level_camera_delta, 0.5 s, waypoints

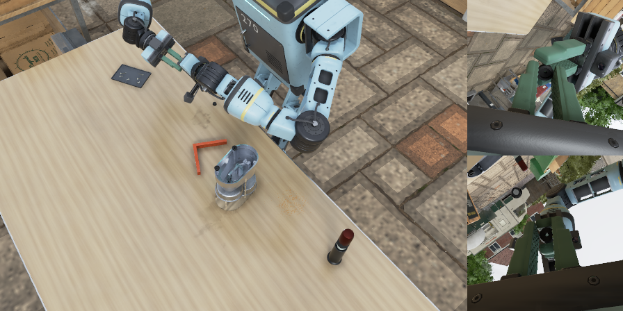R -171 965 1006, 78 18 -59, 61 -37 70, 16. L -158 954 989, -50 47 72, -60 -79 10, 16. Base. Camera 1327, 0 83 56, 100 0 0

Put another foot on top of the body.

R500500500500500500517 L500500500500500500484 B500500500
